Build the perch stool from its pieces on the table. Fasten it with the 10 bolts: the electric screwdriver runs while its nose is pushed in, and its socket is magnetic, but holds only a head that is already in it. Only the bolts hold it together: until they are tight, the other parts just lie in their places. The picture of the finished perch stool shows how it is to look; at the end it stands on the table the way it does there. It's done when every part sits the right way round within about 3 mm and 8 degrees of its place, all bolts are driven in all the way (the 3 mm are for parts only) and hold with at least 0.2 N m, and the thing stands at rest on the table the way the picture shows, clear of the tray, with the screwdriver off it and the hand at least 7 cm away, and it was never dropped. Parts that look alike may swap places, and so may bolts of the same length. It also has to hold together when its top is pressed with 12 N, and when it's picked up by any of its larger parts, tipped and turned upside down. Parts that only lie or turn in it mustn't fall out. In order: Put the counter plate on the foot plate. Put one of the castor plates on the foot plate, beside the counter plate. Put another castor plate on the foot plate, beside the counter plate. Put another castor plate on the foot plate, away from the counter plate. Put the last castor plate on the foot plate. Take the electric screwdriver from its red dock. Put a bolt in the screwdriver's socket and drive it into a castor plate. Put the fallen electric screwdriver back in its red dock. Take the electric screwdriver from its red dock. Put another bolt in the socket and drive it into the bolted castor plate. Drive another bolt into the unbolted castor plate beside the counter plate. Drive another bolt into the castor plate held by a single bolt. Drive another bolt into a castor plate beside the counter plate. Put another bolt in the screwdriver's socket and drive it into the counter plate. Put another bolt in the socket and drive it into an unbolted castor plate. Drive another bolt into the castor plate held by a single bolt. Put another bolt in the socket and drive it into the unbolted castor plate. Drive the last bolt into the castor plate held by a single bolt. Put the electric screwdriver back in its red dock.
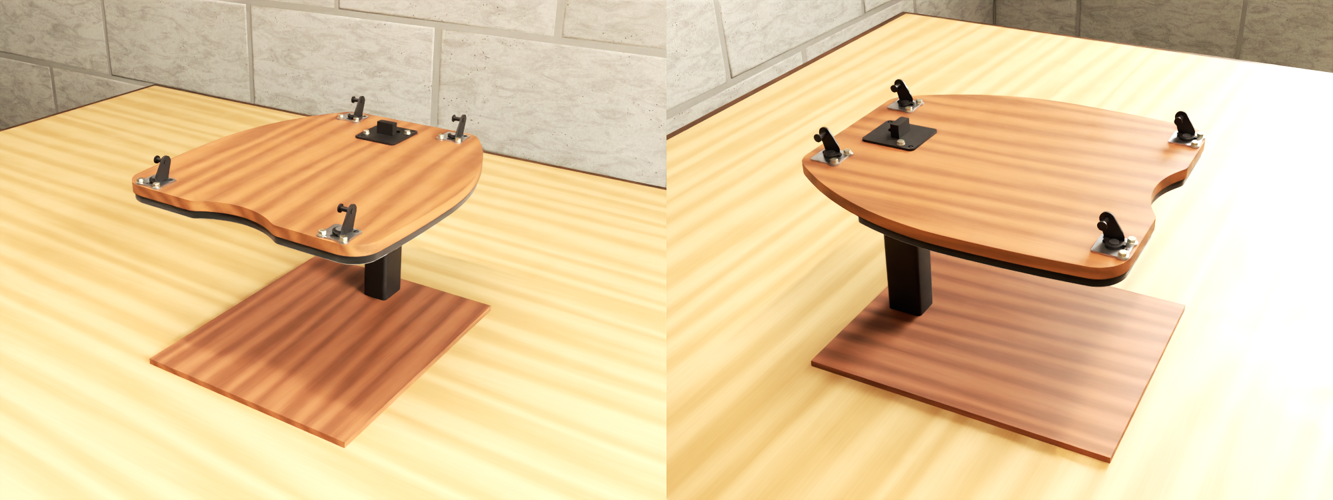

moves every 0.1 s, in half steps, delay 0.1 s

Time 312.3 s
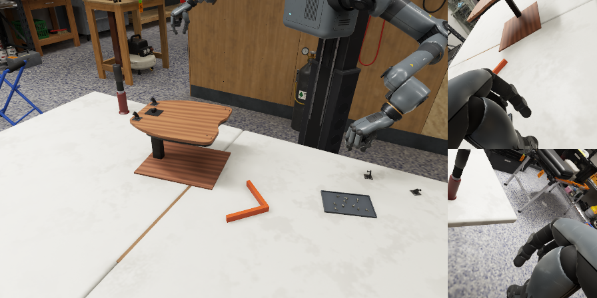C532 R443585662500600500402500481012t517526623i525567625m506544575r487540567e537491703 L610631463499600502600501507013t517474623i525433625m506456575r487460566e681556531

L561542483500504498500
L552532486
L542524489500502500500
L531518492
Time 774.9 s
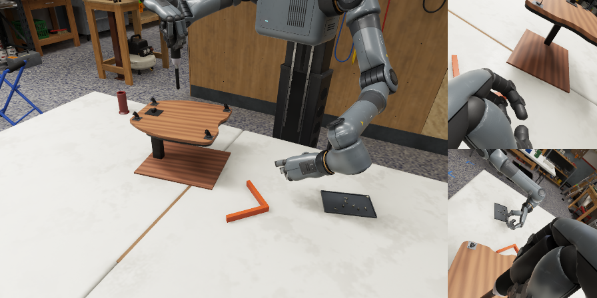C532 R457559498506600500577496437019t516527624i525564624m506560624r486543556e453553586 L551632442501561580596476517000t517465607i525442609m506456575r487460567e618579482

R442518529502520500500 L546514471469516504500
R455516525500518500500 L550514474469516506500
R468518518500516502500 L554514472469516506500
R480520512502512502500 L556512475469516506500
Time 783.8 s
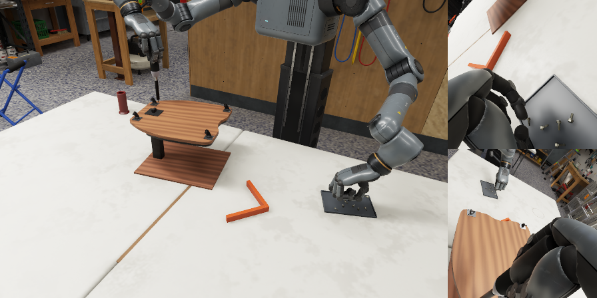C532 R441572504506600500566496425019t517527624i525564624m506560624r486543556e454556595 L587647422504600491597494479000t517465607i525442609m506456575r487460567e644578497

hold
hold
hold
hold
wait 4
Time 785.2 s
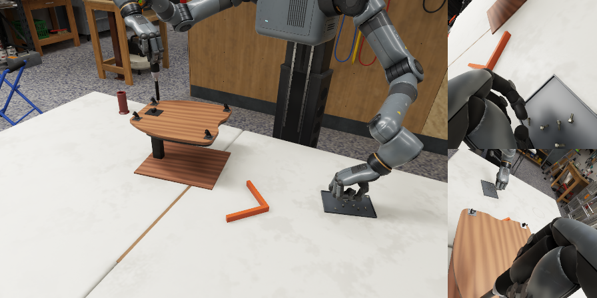C532 R441572504506600500566496425019t516527624i525564624m506560624r486543556e454557595 L587647423504600491597494479000t517465607i525442609m506456575r487460567e644578497

R500502498
hold
R500500500t505536486
hold
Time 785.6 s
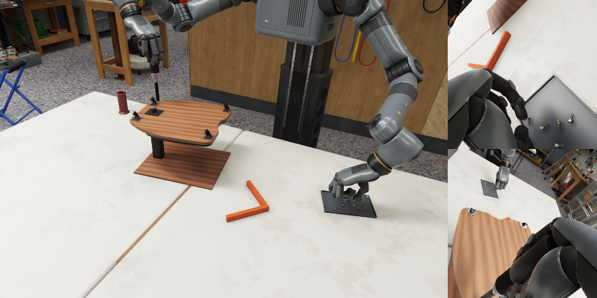C532 R441573504506600500566496425019t516527624i525564624m506560624r486543556e454557595 L587647422504600491597494479000t517465607i525442609m506456575r487460567e644578497

R500500500
R500500500t506536485
R502500500
R502500500
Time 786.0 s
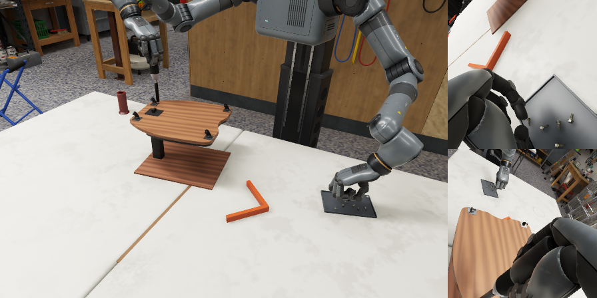C532 R441574504506600500566496425019t515527624i525564624m506560625r486543556e454557595 L587647422504600491597494479000t517465607i525442609m506456575r487460567e644578497

hold
hold
Rt507536485
hold
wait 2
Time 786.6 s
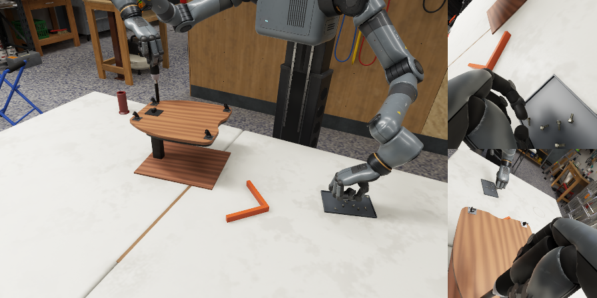C532 R441574504506600500566496425019t515527624i525564624m506560625r486543556e454557595 L587647422504600491597494479000t517465607i525442609m506456575r487460567e644578497

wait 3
R500502500
R500508500
R502512500
R502516500
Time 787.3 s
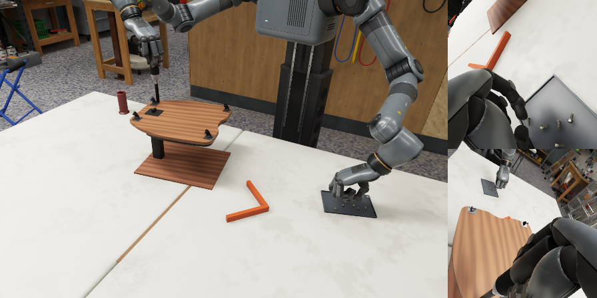C532 R441575504505600500566496425019t515527624i525564624m506560624r486543556e454558595 L587647423504600491597494479000t517465607i525442609m506456575r487460567e643578497

R500518500t507536485
R500520500
R500522500
R500526502
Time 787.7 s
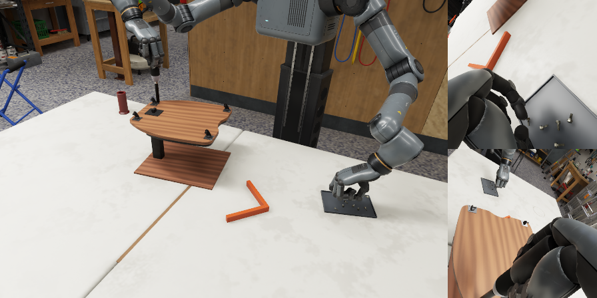C532 R441576504505600499566496425018t515527623i525564624m506560624r486543556e454558595 L587647423504600491598494479000t517465607i525442609m506456575r487460567e643578497

R498528502
R496530500t506537484i498481494m500485492
hold
R498530500i498481493
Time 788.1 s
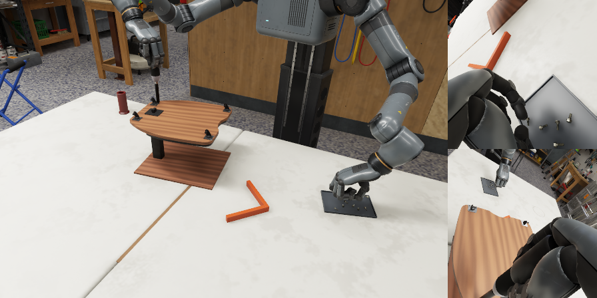C532 R441576504505600499566496425018t515527623i525564625m506560624r486543556e454558595 L588647423504600491598494479000t517465607i525442609m506456575r487460567e643578497

R498532502
hold
hold
R496532500
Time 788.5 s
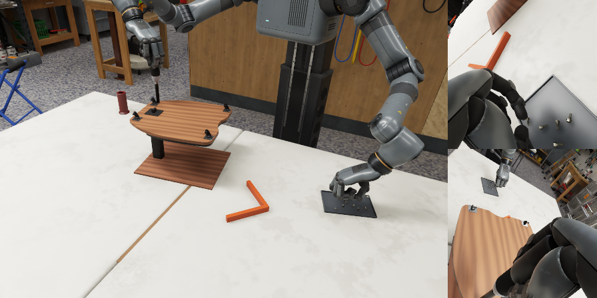C532 R442576504505600499566496425018t515527623i525564624m506560624r486543556e454558596 L588647423504600491598494479000t517465607i525442609m506456575r487460567e643578497

hold
hold
R498532502
hold
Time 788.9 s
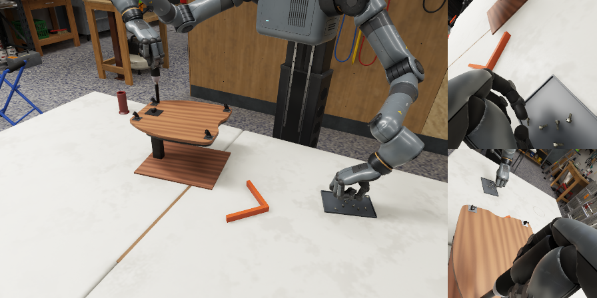C532 R442576504505600499566496425018t515527623i525564624m506560624r486543556e455558595 L588647423504600491598494479000t517465607i525442609m506456575r487460567e643578497

hold
R496534500
hold
hold
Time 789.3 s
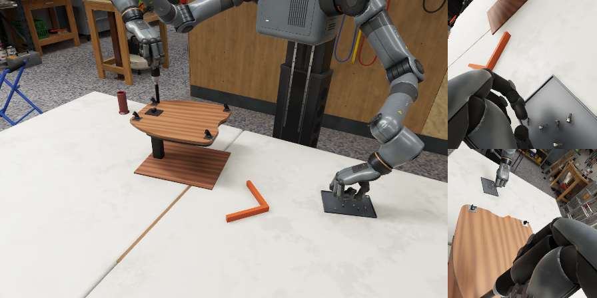C532 R442576504505600499566496425018t515527623i525564624m506560624r486543556e455558595 L588647423504600491598494479000t517465607i525442609m506456575r487460567e643578497

R496532501
hold
hold
R498532502
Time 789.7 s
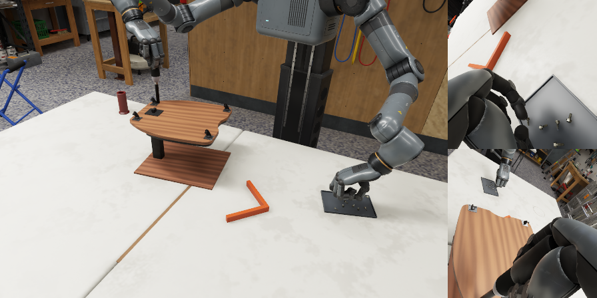C532 R442576504505600499566496425018t515527623i525564624m506560624r486543556e455558595 L588647423504600491598494479000t517465607i525442609m506456575r487460567e643578497

hold
R496534500
hold
hold
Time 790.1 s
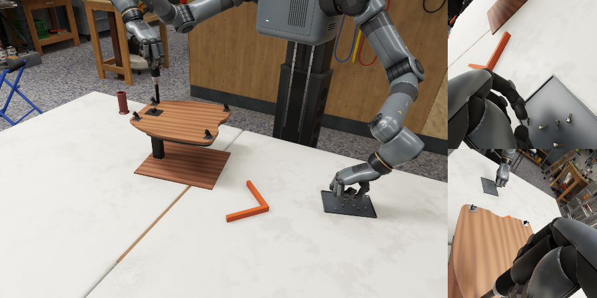C532 R442576504505600499566496425018t515527623i525564624m506560624r486543556e455558595 L588647423504600491598494479000t517465607i525442609m506456575r487460567e643578497

hold
hold
R498532502
hold
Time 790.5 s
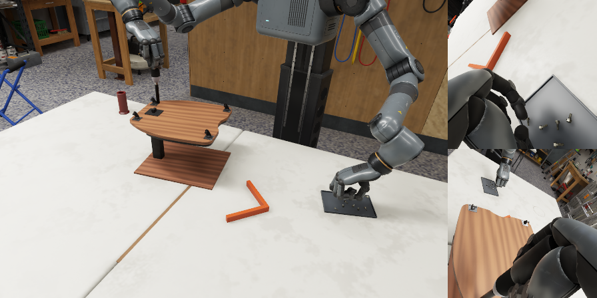C532 R442577504505600499566496425018t515527623i525564624m506560624r486543556e455559595 L588647423504600491598494479000t517465607i525442609m506456575r487460567e643578497

hold
R496534501
hold
hold
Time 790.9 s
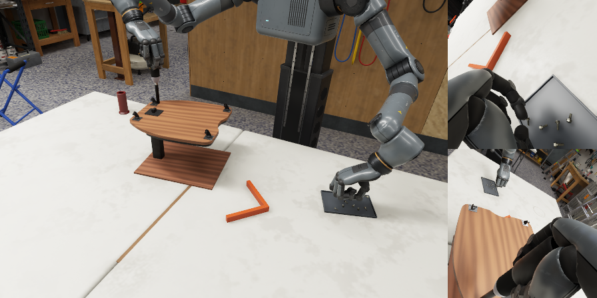C532 R442577504505600499567496425018t507528622i525563624m506562624r486543556e455559596 L588647423504600491598494479000t517465607i525442609m506456575r487460567e643578497

Rt513536485m500483491
hold
hold
R496534501
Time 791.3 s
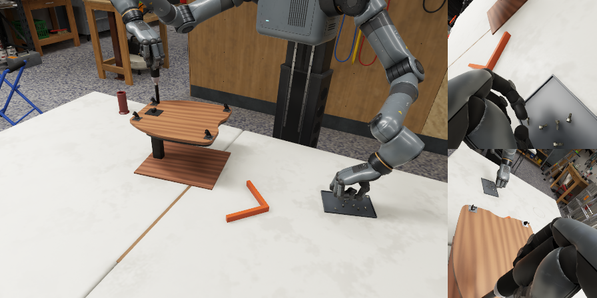C532 R442577504505600498566495425018t508528622i525563624m506562624r486543556e455559596 L588647423504600491598494479000t517465607i525442609m506456575r487460567e644578497

hold
hold
Re513522496
hold
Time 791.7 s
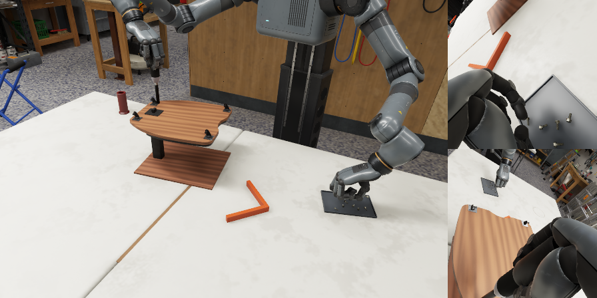C532 R442577504505600498566495425018t508528622i525563624m506561624r486543556e455560595 L588647423504600491598494479000t517465607i525442609m506456575r487460567e643578497

hold
hold
hold
hold
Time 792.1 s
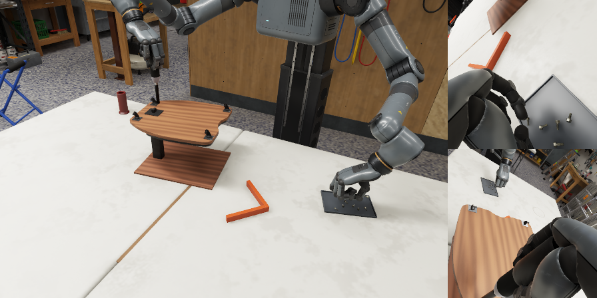C532 R442577504505600498566495425018t508528622i525563624m506562624r486543556e456560595 L588647423504600491598494479000t517465607i525442609m506456575r487460567e643578497

hold
hold
hold
hold
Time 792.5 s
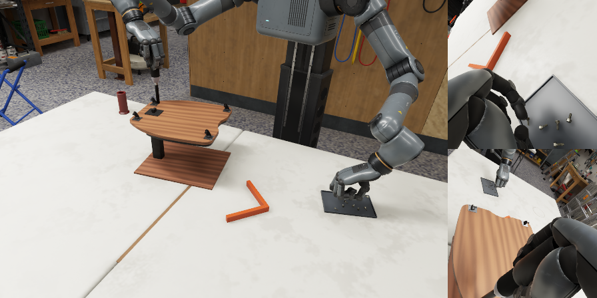C532 R442577504505600498566495425018t508528622i525563624m506561624r486543556e456560595 L588647423504600491598494479000t517465607i525442609m506456575r487460567e643578497

hold
hold
hold
hold
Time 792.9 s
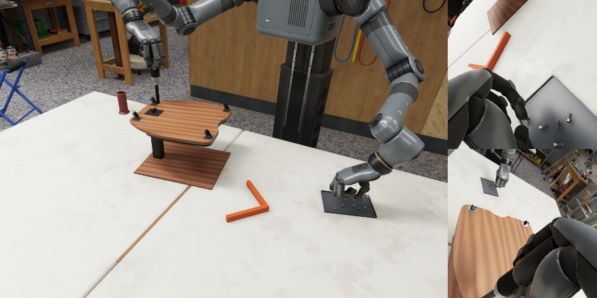C532 R442577504505600498566495425018t508528622i525563624m506561624r486543556e456560595 L588647423504600491598494479000t517465607i525442609m506456575r487460567e643578497

R496532501
R496520501 L498512502502502502500
R496506501 L499524508501504504500
R496490500 L501530508501506506500
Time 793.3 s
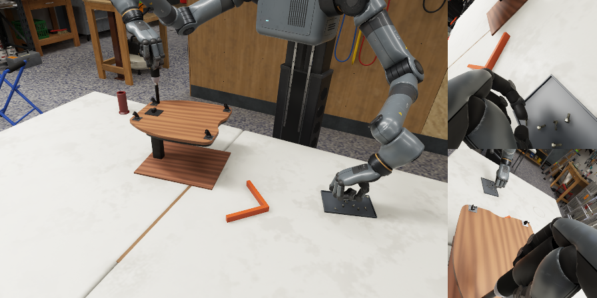C532 R442576504505600499566496425018t509528622i525563624m506562624r486543556e456560594 L588649424502600491597496477000t517465607i525442609m506456575r487460567e643578497

R498474500 L503528508501508506500
R500462500 L503524506501506506500
R502448500t509536485m500484492 L503518504501506506500
R510454499502498500500
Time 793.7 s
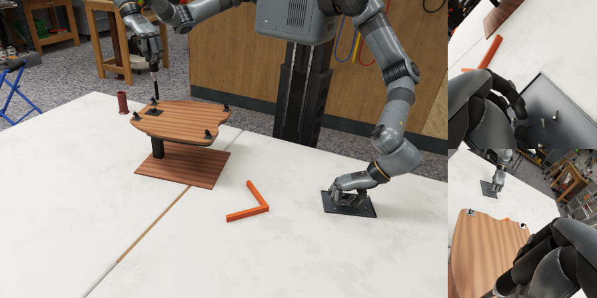C532 R441569504506600500566496425018t511528623i525564625m506561624r486543556e454557593 L588654425497600493596501472000t517465607i525442609m506456575r487460567e641580497

R519464494502494500500
R536472484500488500500t508536485
R558478475500482500500
R575482463500480500500
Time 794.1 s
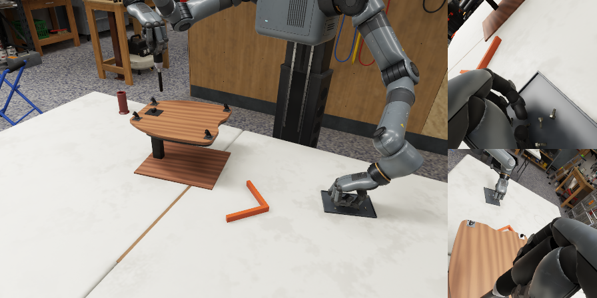C532 R449563500505600501572497431018t510528623i525564625m506561624r486543556e454555588 L588655425496600493596501472000t517465607i525442609m506456575r487460567e641580497

R586486456500480500500t508536485
R590488457500480500500
R588488459500480500500
R588488459498480500500 L500500500
